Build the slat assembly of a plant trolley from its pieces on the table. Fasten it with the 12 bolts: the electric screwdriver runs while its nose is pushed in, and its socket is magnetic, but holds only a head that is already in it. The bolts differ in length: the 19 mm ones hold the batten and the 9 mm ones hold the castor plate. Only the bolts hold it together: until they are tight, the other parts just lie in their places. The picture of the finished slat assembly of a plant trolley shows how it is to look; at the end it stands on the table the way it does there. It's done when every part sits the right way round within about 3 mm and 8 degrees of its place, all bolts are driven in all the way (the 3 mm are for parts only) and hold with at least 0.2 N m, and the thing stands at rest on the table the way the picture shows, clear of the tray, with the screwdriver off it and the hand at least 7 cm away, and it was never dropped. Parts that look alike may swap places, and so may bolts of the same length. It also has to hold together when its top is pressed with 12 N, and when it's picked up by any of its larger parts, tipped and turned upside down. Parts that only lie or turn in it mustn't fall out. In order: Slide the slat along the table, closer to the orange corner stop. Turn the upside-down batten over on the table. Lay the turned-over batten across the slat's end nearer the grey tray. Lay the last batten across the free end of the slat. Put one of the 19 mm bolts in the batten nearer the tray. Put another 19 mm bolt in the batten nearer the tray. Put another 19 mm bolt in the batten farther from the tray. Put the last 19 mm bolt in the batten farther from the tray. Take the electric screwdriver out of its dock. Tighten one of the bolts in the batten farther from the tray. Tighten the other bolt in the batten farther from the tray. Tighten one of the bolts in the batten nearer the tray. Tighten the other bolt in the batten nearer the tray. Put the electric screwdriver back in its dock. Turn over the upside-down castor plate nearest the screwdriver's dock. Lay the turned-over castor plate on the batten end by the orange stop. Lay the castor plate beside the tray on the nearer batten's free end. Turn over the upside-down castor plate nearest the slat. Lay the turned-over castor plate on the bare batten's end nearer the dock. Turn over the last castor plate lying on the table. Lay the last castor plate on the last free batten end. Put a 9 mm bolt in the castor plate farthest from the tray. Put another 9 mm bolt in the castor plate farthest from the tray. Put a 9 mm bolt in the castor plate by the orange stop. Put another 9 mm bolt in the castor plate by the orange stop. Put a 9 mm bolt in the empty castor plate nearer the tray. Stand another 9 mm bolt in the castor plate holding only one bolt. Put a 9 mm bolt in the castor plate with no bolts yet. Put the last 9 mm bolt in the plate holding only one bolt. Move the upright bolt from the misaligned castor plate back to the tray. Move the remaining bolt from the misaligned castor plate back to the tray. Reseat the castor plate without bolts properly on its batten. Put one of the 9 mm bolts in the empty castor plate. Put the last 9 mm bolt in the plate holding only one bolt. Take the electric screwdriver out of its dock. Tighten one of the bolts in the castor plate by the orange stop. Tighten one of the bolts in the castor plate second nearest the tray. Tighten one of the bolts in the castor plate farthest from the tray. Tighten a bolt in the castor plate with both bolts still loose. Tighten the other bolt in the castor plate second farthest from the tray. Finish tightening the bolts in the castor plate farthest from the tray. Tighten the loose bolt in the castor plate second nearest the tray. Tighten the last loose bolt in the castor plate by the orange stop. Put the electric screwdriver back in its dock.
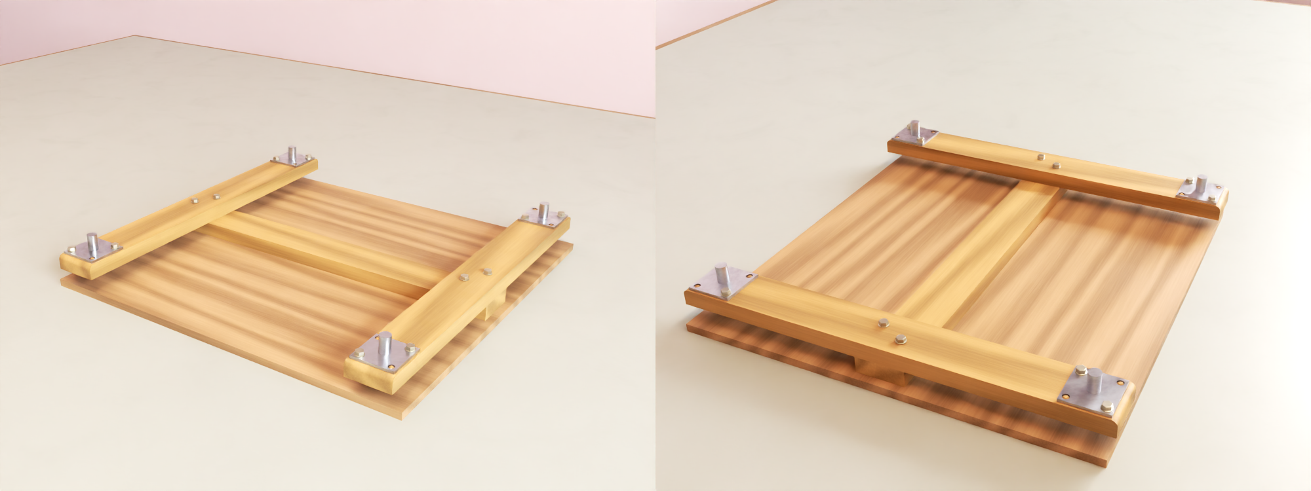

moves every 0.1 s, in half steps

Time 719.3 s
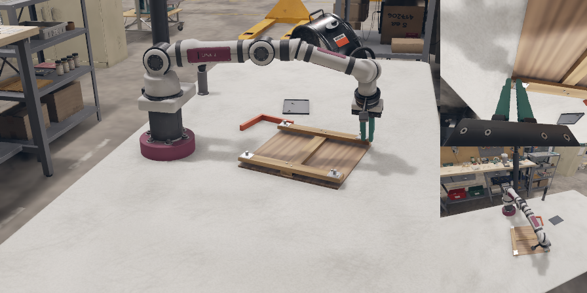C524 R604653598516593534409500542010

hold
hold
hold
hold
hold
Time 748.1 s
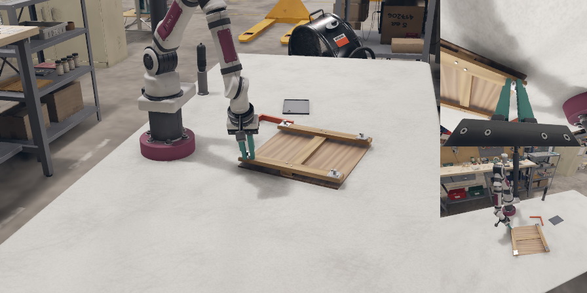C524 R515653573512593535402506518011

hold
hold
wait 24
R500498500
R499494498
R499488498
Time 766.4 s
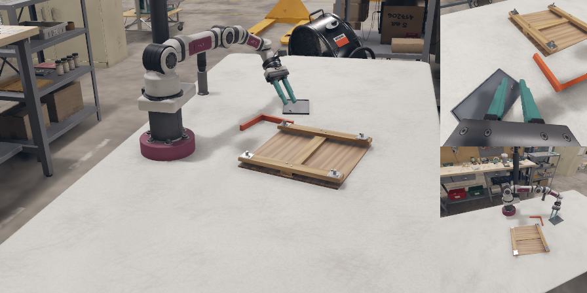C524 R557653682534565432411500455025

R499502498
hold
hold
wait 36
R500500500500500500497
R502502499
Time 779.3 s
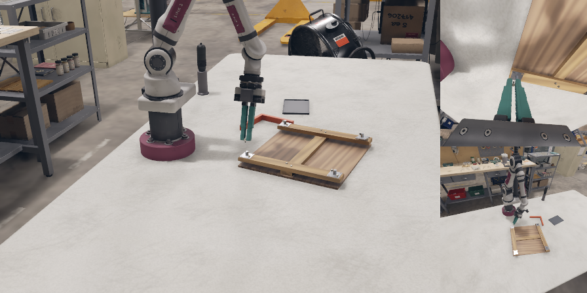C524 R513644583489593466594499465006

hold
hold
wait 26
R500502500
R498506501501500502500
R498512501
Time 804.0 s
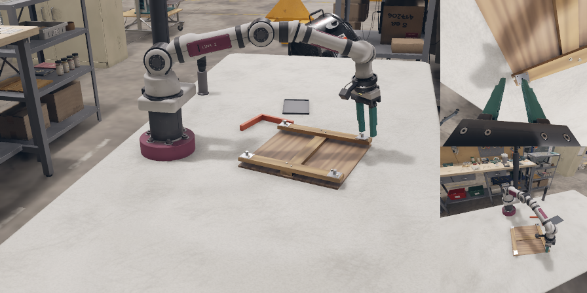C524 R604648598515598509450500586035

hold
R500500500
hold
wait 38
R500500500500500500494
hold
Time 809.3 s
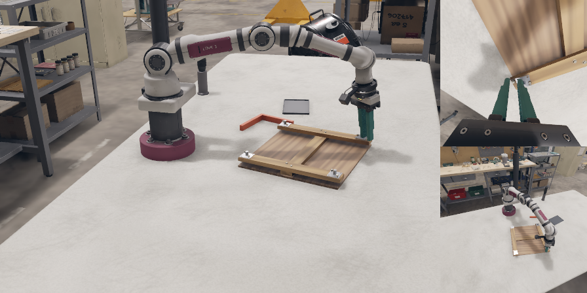C524 R604652598514598509449499586016

hold
R500502500
hold
hold
hold
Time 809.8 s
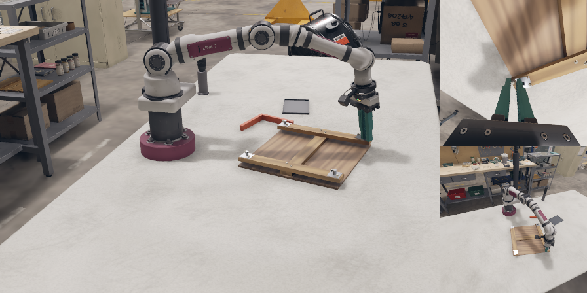C524 R604653598515598509449500586011

hold
hold
hold
hold
hold
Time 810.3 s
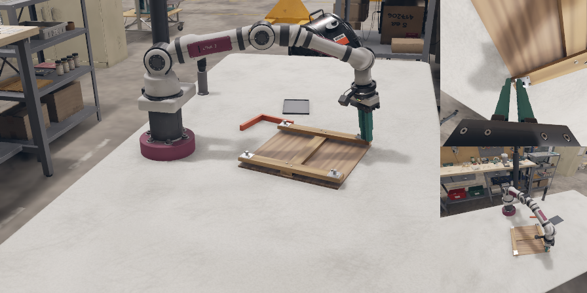C524 R604653598515598509449500586011

hold
hold
hold
hold
hold
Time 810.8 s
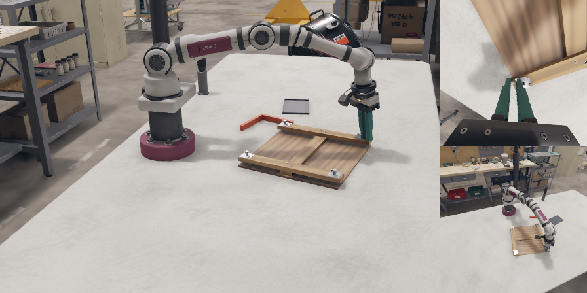C524 R604653598515598509449500586011

hold
R500500500500500500489
hold
hold
hold
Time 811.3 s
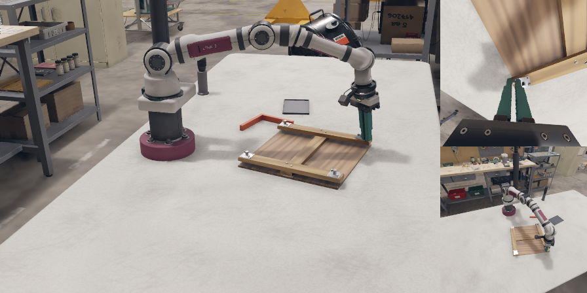C524 R604653598515598509449500586006

hold
hold
hold
hold
hold
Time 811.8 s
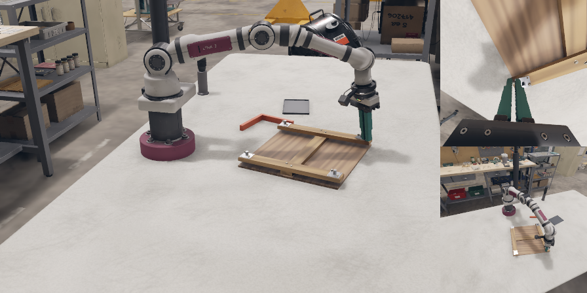C524 R604653598515598509449500586006

hold
hold
hold
hold
R500498500
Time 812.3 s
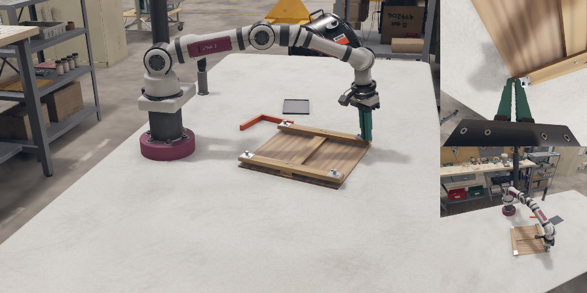C524 R604653598515598509449500586006

hold
R500496500
R500494500
R500492500
R500490500
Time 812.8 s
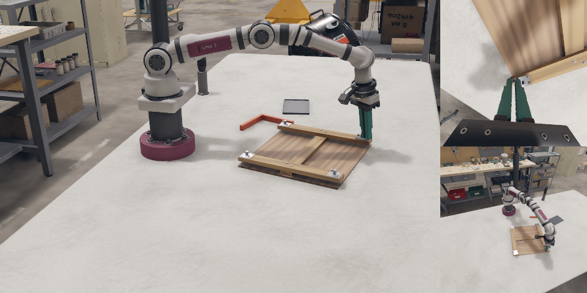C524 R604652598515598509449500586006

R500486500
R500484500
R500484500
R500488500
R500492500
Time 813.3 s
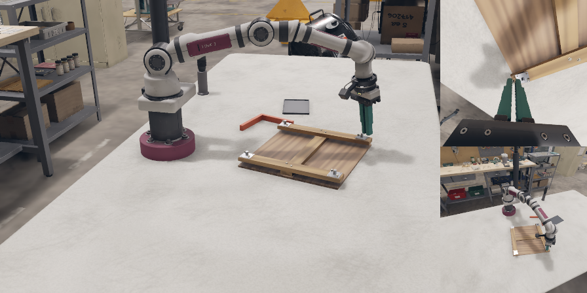C524 R604648598515598509449500586006

R500496500
hold
hold
hold
hold
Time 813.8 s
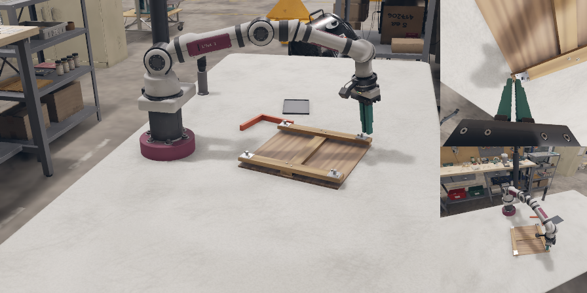C524 R604647598515598509449500586006

hold
hold
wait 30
R499498503500498500500
R497494511498494501500
R495488523492488500500
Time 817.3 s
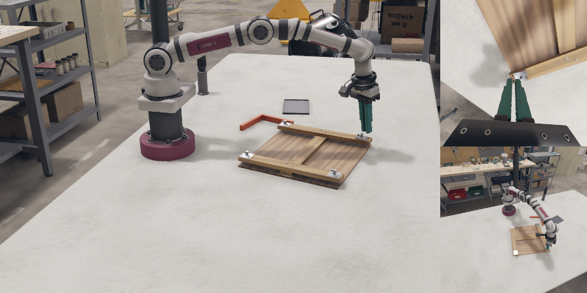C524 R604647600515599508447501585006

R489480543484478501500
R483476564475468501500
R477476579470460503500
R475478586467456502500
R475480588467454502500
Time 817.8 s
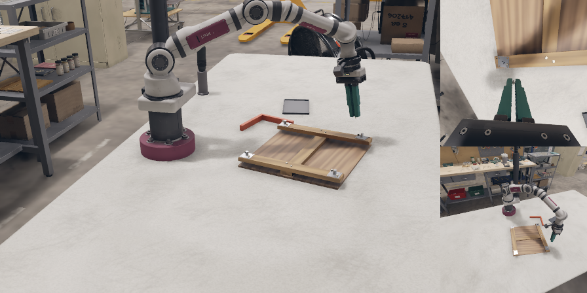C524 R598641619516598488422520560006

R475482588465454503500
R473486586465454503500
R473490586467454502500
R471496587467454502500
R468500590465454503500
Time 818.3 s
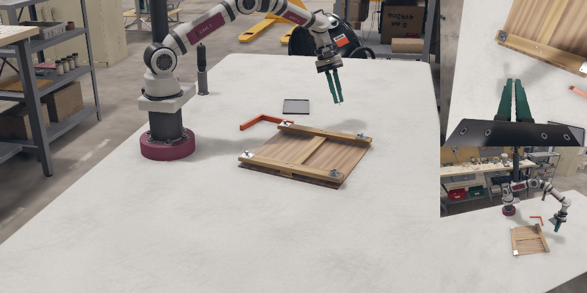C524 R590638642525591466406531513006

R466504592465454501500
R466508592467454502500
R463514589467454502500
R461518588467454502500
R463518587467452502500
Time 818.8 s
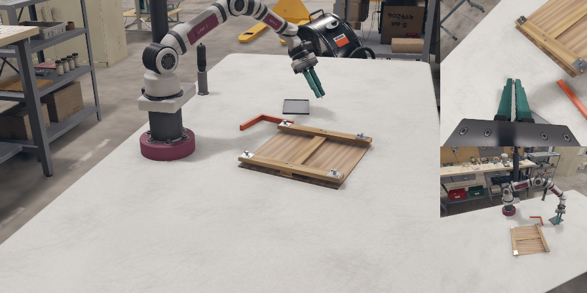C524 R580641666542577453411526463006

R462520585467454502500
R459524584466454500500
R457528583466454500500
R458532578469456501500
R462536573471460503500
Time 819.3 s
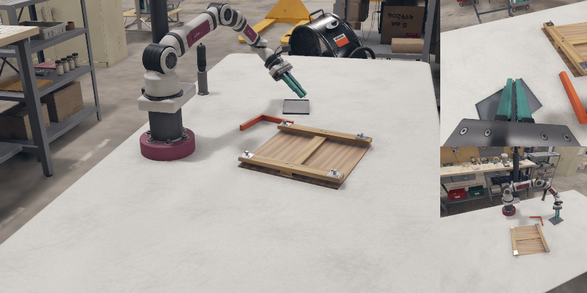C524 R568648687562562452434508425006

R469536556477468501500
R479534540485476500500
R488528523492486500500
R497524509
R499520503
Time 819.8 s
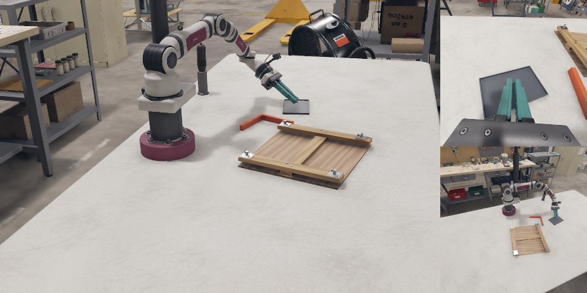C524 R564656695569557456446499416006

R499516498
R499514498
R500510500
R500504500
R500502500
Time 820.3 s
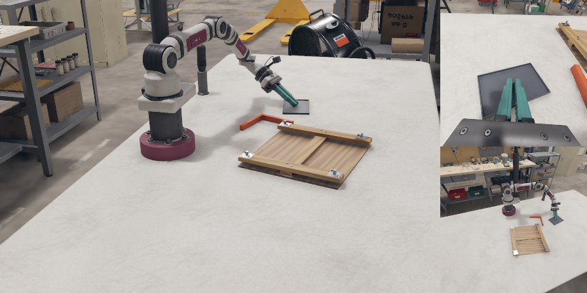C524 R564659695569558456446499416006

hold
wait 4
R500500500500500500515
R500500500500500500506
hold
hold
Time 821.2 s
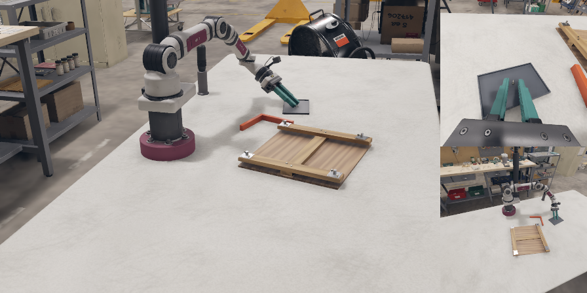C524 R564659695569558456446499416013

hold
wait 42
R500498500
R500494500
R502486499502502499500
R503476497
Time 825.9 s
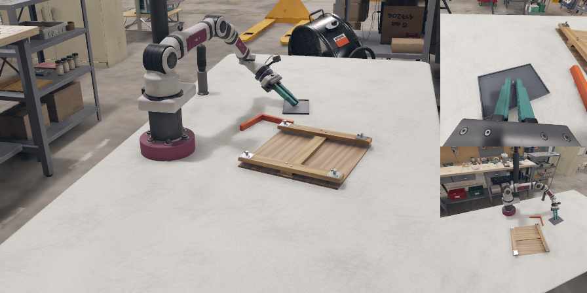C524 R564657695569558456446500416012

R507468489506508498505
R512462479513518496500
R519460469520528491511
R525462461527536487500
R530466455531542486507
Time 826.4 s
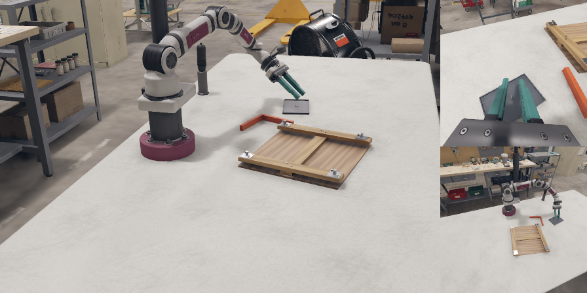C524 R569648688563561452431515429023

R531470452531544486500
R531474451529544487506
R528476449529546485500
R527476452528546483506
R524478450528546483500
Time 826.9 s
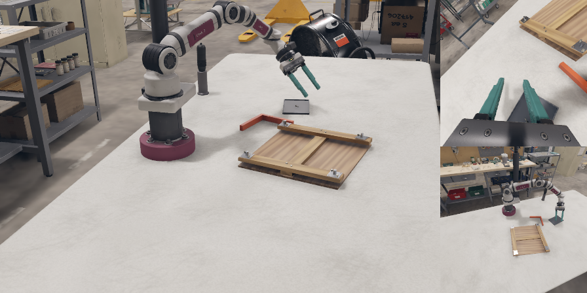C524 R577641676551568447414541470042

R524480450528546483504
R525482452526546483500
R525484452524546482500
R522486451524546482500
R520488452524546482500
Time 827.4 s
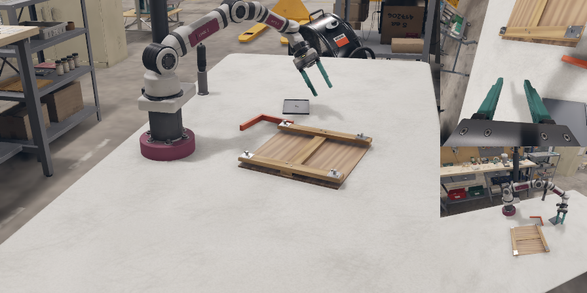C524 R583636663539575446419556519046

R520490452524546482500
R522492449523546480500
R520494450523548480500
R518494452521548481500
R517496455519548481500
